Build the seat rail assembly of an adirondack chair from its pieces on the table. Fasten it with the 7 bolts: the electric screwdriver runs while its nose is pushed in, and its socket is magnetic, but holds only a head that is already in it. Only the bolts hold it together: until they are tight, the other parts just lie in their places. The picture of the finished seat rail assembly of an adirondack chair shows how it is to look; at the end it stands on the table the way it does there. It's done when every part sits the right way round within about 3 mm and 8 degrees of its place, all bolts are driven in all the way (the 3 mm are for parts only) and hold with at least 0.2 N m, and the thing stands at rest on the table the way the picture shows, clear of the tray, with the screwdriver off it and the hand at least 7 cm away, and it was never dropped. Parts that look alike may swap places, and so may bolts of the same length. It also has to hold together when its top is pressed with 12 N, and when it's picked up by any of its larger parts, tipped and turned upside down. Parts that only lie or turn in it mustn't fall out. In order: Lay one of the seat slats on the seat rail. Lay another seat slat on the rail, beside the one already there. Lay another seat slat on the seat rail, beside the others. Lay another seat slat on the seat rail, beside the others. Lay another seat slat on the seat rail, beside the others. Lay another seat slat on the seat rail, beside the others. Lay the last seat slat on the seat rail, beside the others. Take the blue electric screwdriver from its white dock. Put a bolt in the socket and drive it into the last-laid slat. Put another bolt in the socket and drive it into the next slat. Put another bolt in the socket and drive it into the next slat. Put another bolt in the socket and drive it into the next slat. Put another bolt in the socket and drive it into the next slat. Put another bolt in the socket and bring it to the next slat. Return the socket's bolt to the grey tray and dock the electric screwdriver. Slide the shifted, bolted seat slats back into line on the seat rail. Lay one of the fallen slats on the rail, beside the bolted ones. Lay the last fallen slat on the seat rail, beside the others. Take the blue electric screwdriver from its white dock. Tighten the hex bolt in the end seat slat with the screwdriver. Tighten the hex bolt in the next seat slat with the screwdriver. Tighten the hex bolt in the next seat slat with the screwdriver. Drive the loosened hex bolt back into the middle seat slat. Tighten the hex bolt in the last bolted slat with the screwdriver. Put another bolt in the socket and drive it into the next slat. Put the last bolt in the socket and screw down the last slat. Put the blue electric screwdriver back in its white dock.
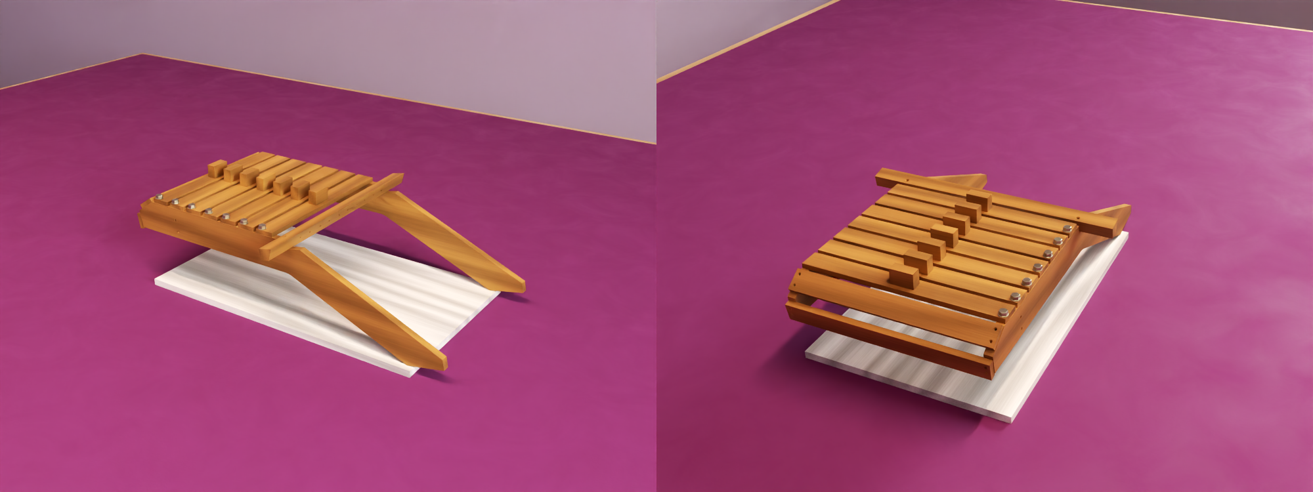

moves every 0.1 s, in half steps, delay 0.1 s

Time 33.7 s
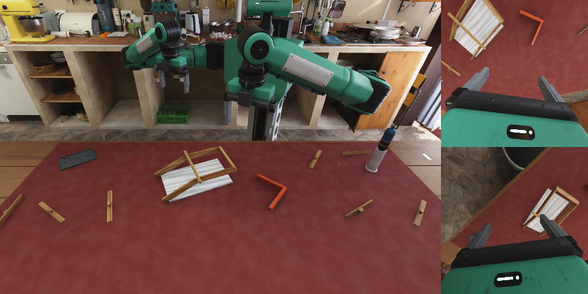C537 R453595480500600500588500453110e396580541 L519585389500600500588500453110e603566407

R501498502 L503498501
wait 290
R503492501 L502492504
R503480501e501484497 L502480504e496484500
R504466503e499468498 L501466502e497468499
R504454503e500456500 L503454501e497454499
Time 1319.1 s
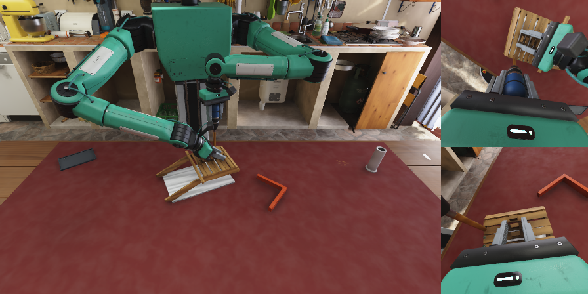C537 R502650439568566531541500409030e378581426 L495617456499600500415499448036e587565468

L499482503
R497510504 L499478503
R497508504 L502474504
R499504503 L501470502
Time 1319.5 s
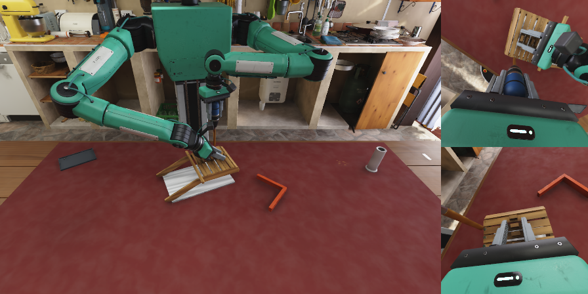C537 R502650439568567531541500409030e378580426 L495613456499600500414499448036e587563467

R499498503 L501470502
R496484502 L500476500
R494470501 L500482500
R483462502501502502500 L498488501
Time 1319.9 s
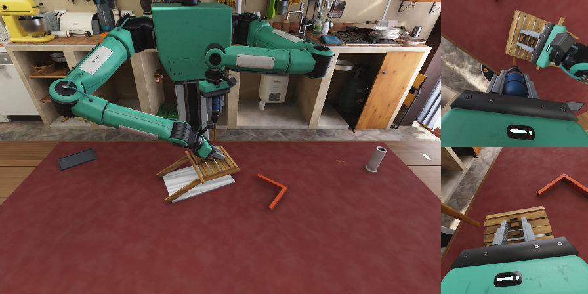C537 R501647439567567531541500409030e377578426 L495608456499600500414499448036e587561467

R465462501503504505500
R444472503504508509500
R426486507509512514500
R410500510510516517500e435466522
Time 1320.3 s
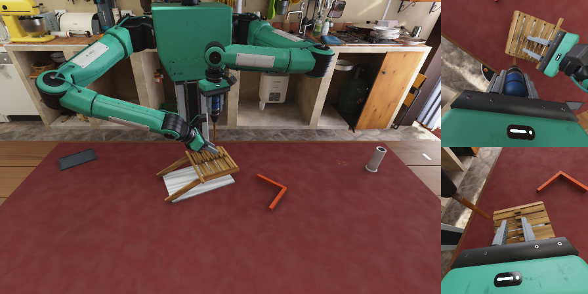C537 R490642439565570529535506407030e367571428 L495608456499600500414499448036e586560467

R400508513510518520500
R396512515510518520500
R392512516512520521500
R392512515510520522500
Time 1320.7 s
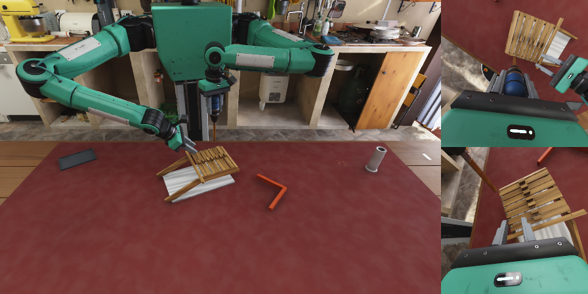C537 R468644442558577526520518404030e351565436 L494608456499600500414499448036e586560467

R392512512510520522500e430472549
R392514512510522520500
R393514514508522521481
R395516517508522521500
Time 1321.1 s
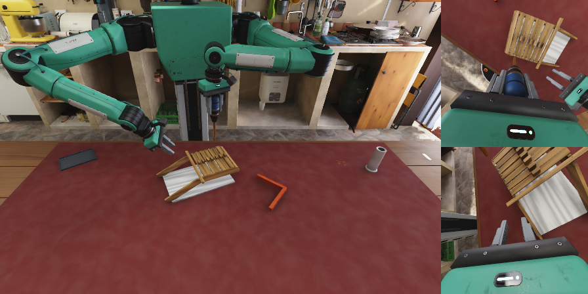C537 R445647444550583523501526403029e336560448 L494608456499600500414499448036e586560467

R395514517508524521500
R396514519507524519500
R395512517507524519500
R395512517505524520500
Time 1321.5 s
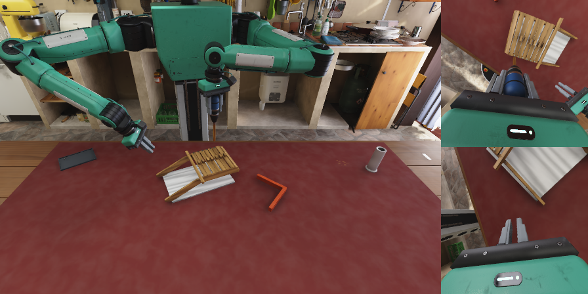C537 R422650447542589519480530406011e322557465 L494608456499600500414500448036e587560467

R393512518505524520500
R392512516504524518500
R392512512504524518500
R394512511504524518500
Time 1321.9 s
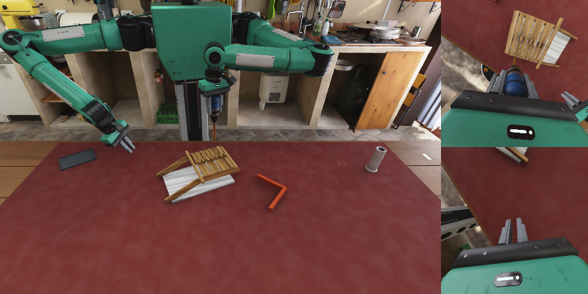C537 R399653450534593515460529413011e313553484 L494608456499600500414499448036e587560467

R395508513502526519500e476490583
R392506515502526517500
R394506515502526517500e485492583
R392508515500526518500 Le500494500
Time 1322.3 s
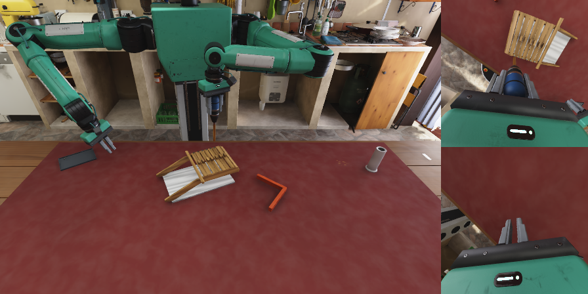C537 R376655453524596511441524423011e309550503 L494608456499600500414499448036e587561467

R393508514500526518500e494490570
R392508515499526516500 Le500496500
R395512517499528516500e498500565
R398510518499528516500
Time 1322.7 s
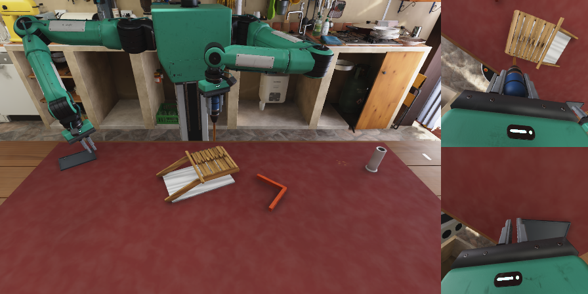C537 R353657456515599507424516436011e308547517 L494608455499600500414499448036e587560467

R398514518496528515500e502500550
R399510516496526515500
R402512514496526515500e502496532
R415516512497522512500
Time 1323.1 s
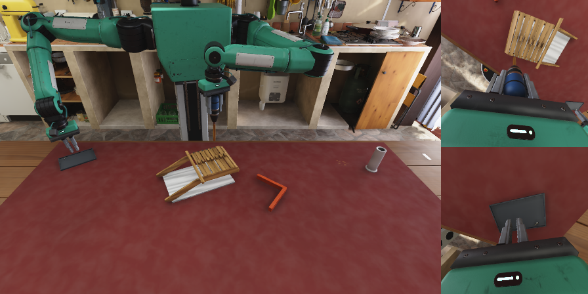C537 R332660459505600503412506453011e308546526 L494608456499600500414500448036e587561467

R428524512495518509500
R449530509496514506500
R470530506498508505500
R487524502
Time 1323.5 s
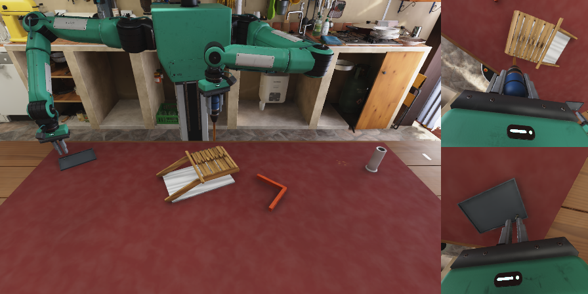C537 R320666460501600501407501462011e308546526 L494608456499600500414499448036e587561467

R496518502
R501508502
R501502502
hold
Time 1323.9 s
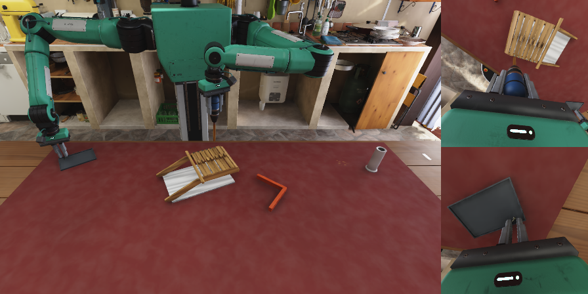C537 R319669460500600501407500462011e308546523 L494608456499600500414500448036e587561467

R501498502
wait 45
R502498499
R505500496
R505502493500498500500
R505502493500496500500
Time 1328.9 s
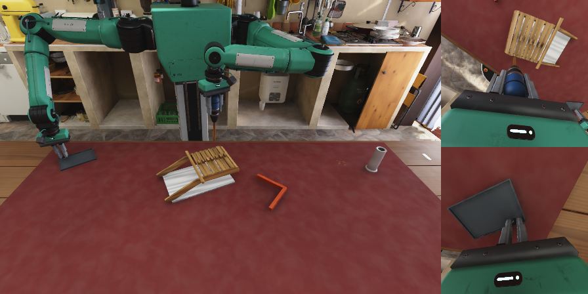C537 R320670459500600501408500462011e308547522 L494608456499600500414500448036e587561467

R505502493
R505502493498496501500
R505502496
R503504501
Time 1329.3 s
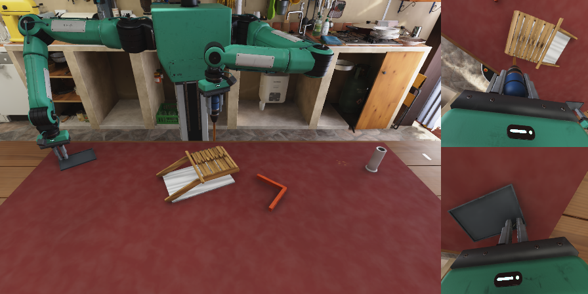C537 R321671457500600500409500459011e308547520 L494608456499600500414500448036e587561467

R501504502
R501504502
R501504502
R501502502
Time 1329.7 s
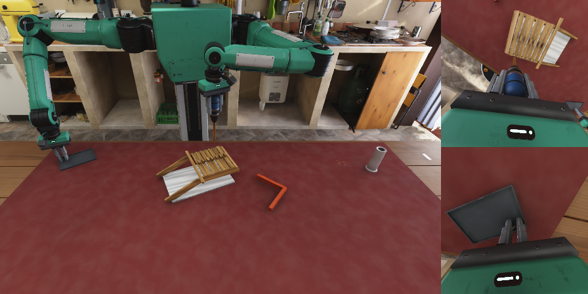C537 R321672457500600500409500459011e308548518 L494608456499600500414500448036e587561467

R501500502
R501502502
hold
R501498502
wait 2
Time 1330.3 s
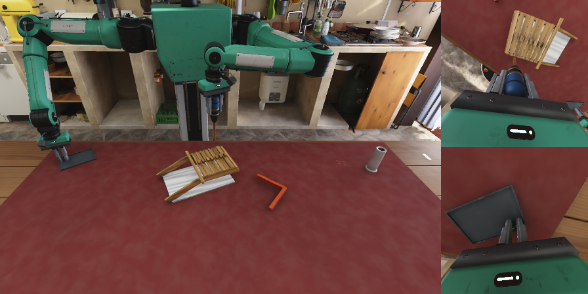C537 R321672457500600500409500459011e308548518 L494608456499600500414500448036e587561467

hold
hold
hold
R501498502500500500495
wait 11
R504498500
R511498499
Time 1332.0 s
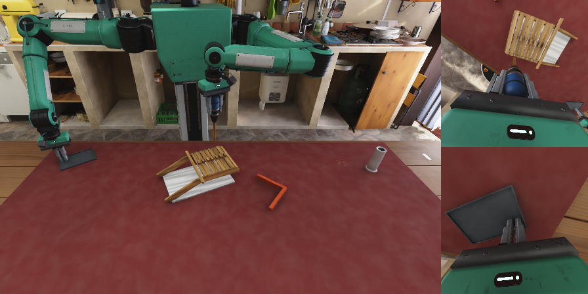C537 R321672457500600500409500459006e308548518 L494608456499600500414500448036e587561467

R516498497
R516498497
R516498497
R516498497
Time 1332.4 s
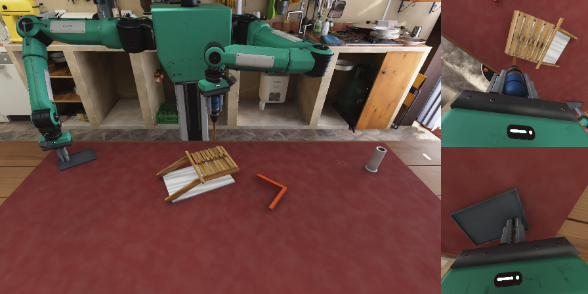C537 R323672456500600500409500459006e308548516 L494608456499600500414500448036e587561467

R516500497
R516500497
R515500499
R511500499
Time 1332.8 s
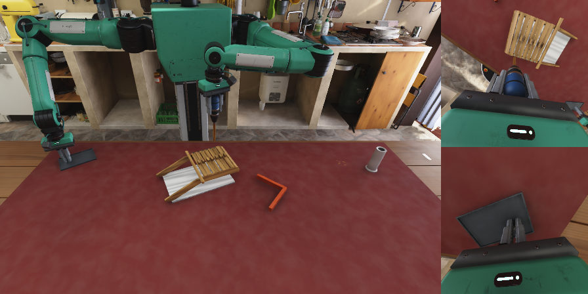C537 R326672455500600500409500459006e308548515 L494608456499600500414499448036e587561467

hold
R503500501500500500506
hold
hold
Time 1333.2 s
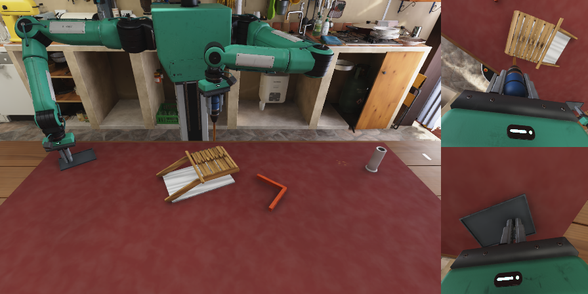C537 R327672455500600500409500459012e308548514 L494608456499600500414500448036e587561467

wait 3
R501498502
R500494504
R499490507500500500503
R497486512
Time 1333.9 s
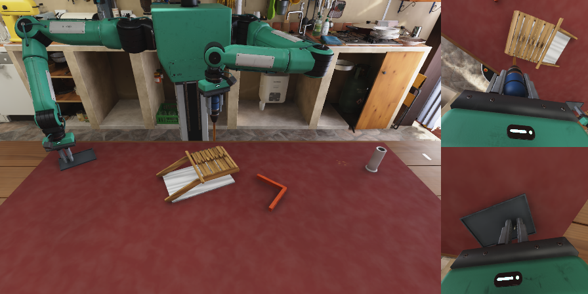C537 R327671455500600501409500459015e308548516 L494608456499600500414500448036e587561467

R496484515500500500495
R493488519
R495494518
R497498512
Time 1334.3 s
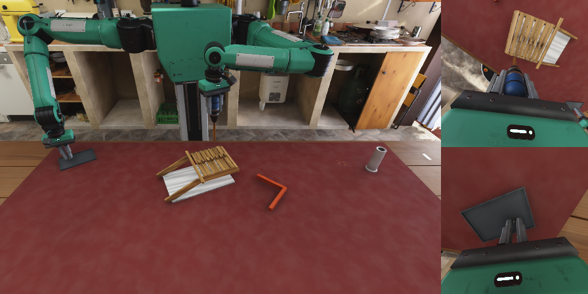C537 R326669458500600501409500459010e308546520 L494608456499600500414499448036e587561467

hold
hold
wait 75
R501496502500502500500
R504498503500514500500
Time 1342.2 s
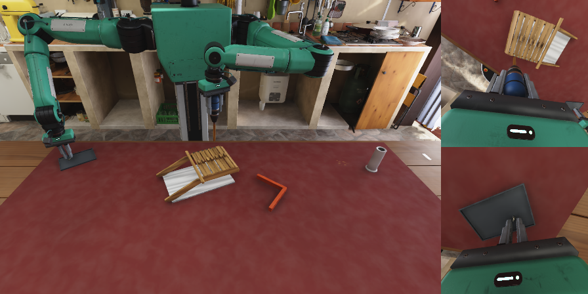C537 R326669459500600501408500460010e308546520 L494608456499600500414500448036e587561467

R504500503500526500500e499508503
R504504503498532501500
R502504504498534501500
R503504505500534500500
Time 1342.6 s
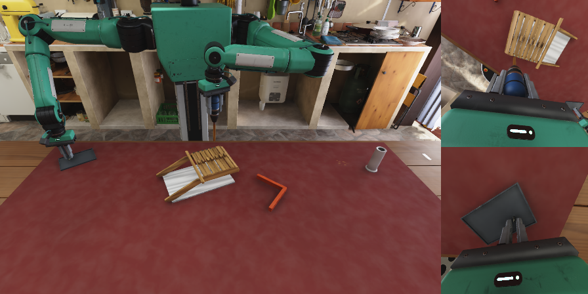C537 R326670459500600500402500480010e308547520 L494608456499600500414500448036e587561467

R502502504500532500500
R502502504500518500500
R502502504500506500500
R502502504e501494484
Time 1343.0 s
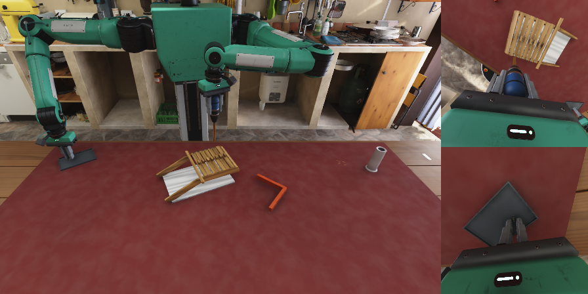C537 R326671459500600501400500495010e308548520 L494608456499600500414500448036e587561467

R501502502
R502502504
R501500502
R499502503
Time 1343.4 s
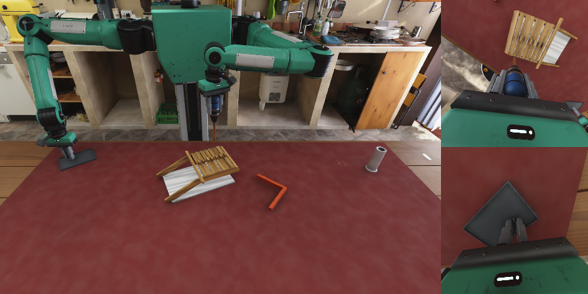C537 R326672460500600501400500495010e308547518 L494608456499600500414499448036e587561467

R501498502
L501496502
hold
hold
hold
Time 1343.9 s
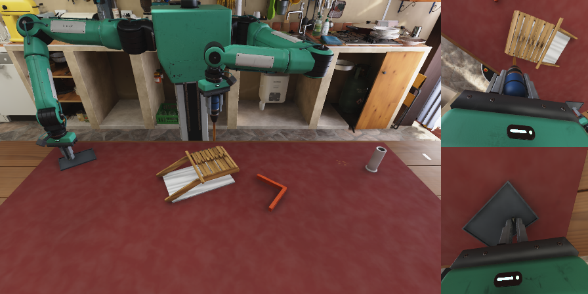C537 R326672460500600501400500495010e308547518 L494608456499600500414500448036e587561467

hold
R501498502500500500490
hold
hold
hold
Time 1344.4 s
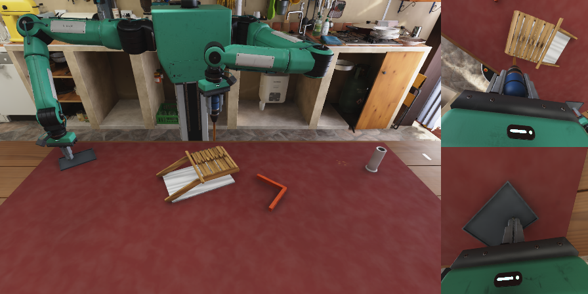C537 R326672460500600501400500495001e308547518 L494608456499600500414500448036e587561467

hold
hold
hold
hold
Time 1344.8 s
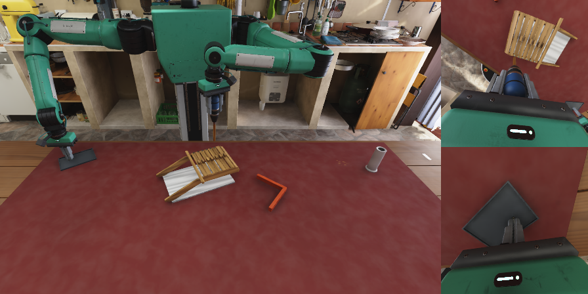C537 R326672460500600501400500495001e308547518 L494608456499600500414500448036e587561467

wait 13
R501492502 L492496506
R504484503 L479494508
R511476504501496497500 L461492512
R520472504504490494500 L443490516
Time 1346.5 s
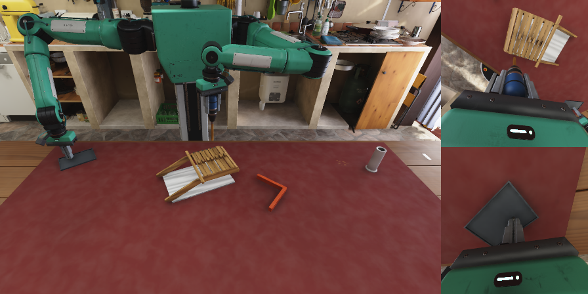C537 R327669460501600501400501494001e308546520 L490607457499600500414500448036e582561464

R537468502506480488500 L421484520
R556468502508470480500 L405480524
R576474501509460473500e499508485 L400476528
R594482501511454468500 L400474533
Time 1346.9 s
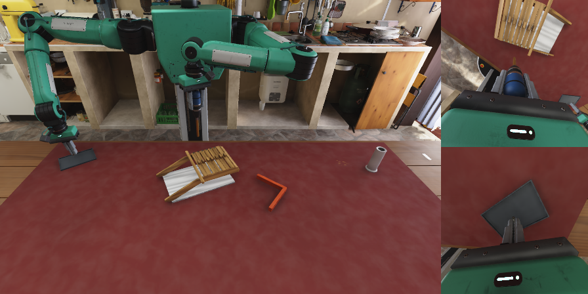C537 R338663460513599508405515474001e308546520 L471604461500600500414500448036e563559454

R601482502509450464500 L413476531
R603478501506448462500 L424478526
R601480502502452459500 L450484520
R601482502499452456500e503524450 L471490514
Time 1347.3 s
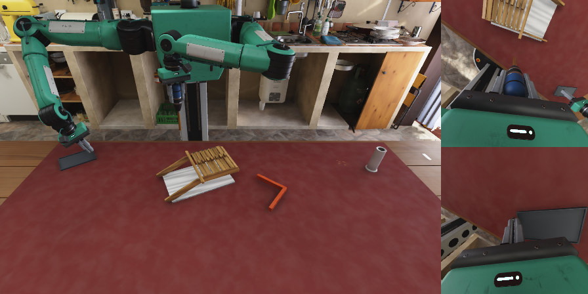C537 R359660460534592521428540443001e308549511 L454600466500600500414500448036e545557449

R600484501496454455500 L488494508
R601484498495456453500 L495496504
R601482498493458452500 L497496504
R600480501490460452500 L498498505
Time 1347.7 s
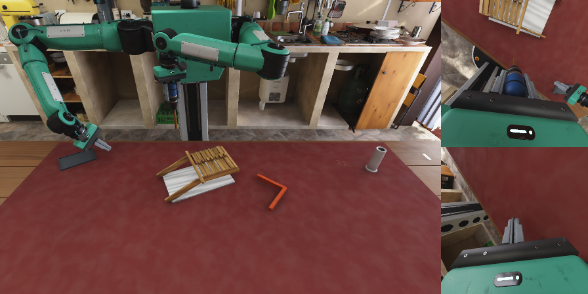C537 R380657459554578533467555424001e310553498 L452600467499600500415499448036e543556449

R601476502486462449500
R600476501486464447500
R599476499484468448500
R601478498481470447500
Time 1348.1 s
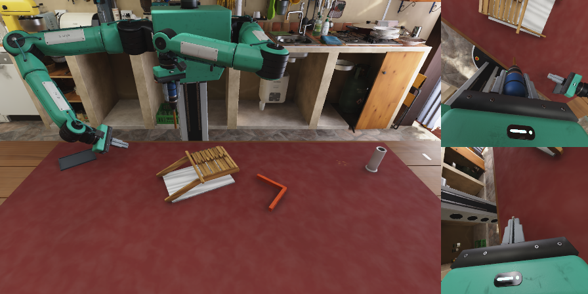C537 R402652459569558543510551415001e314557483 L452600468499600500414500448036e543557449

R600478501478474444500
R594476501478476444500
R592476502478480444500e540536432
R595478503477484447500
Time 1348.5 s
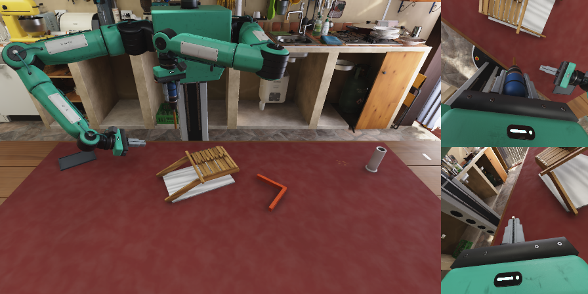C537 R422647458580534549542526413001e321565468 L452600468499600500414500448036e543556449

R589484506480488454500
R582486514484492463500
R567488519488496475500
R558490523493498486500
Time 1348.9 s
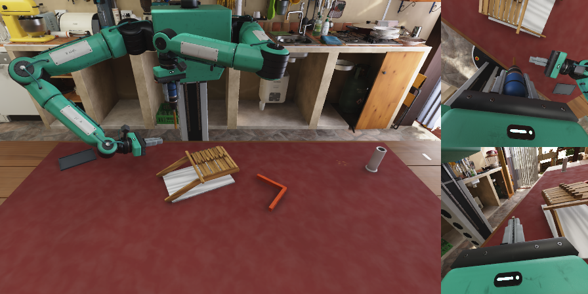C537 R439645460584517552552503415001e329574459 L452600467499600501414500448036e543556449

R548494526497500493500
R540496523
R526498516e512504488
R513498509
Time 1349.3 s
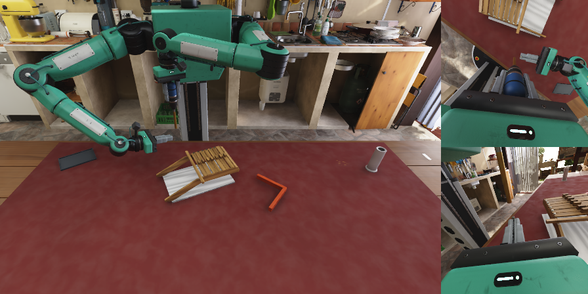C537 R448644464584515551552500415001e332577457 L452600468499600500414500448036e543556449

R505498506
R505498506
hold
R504498503
